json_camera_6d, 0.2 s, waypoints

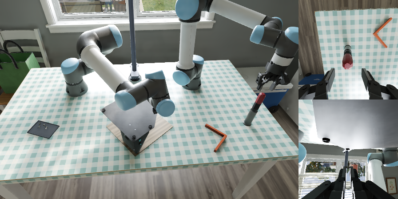R -6 -47 1032, -27 -30 92, -95 23 -21, 8. L 596 -63 965, -1 73 68, -100 3 -5, 60. Camera 1638, 1 -74 -67
{"right": {"position": [-0.006, -0.047, 1.032], "rotation": [0.146, 0.928, 0.343, -0.952, 0.226, -0.206], "gripper": 0.008}, "left": {"position": [0.596, -0.063, 0.965], "rotation": [0.058, 0.678, -0.733, -0.998, 0.030, -0.051], "gripper": 0.060}}

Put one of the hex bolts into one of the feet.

{"right": {"position": [0.036, -0.047, 1.045], "rotation": [0.136, 0.898, 0.418, -0.955, 0.231, -0.185], "gripper": 0.007}, "left": {"position": [0.596, -0.063, 0.965], "rotation": [0.059, 0.677, -0.734, -0.998, 0.030, -0.052], "gripper": 0.060}}
